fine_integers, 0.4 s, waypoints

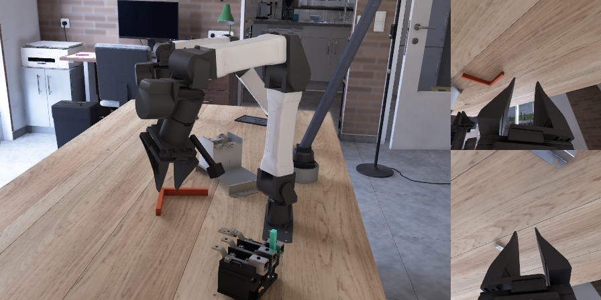R 404 -112 863, -7 3 -100, 22 98 1, 34. L 288 490 919, 37 -19 -91, 70 70 14, 40. Camera 65 1336 1302, 12 -94 -33, -99 -14 3
40409,-11165,86301,-3407,-30469,-339,3445,28760,49005,91896,10804,24932,-378,3996

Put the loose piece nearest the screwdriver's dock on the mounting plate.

43920,-18215,84201,1277,-30576,227,3845,22124,53473,90398,9082,27490,208,4896
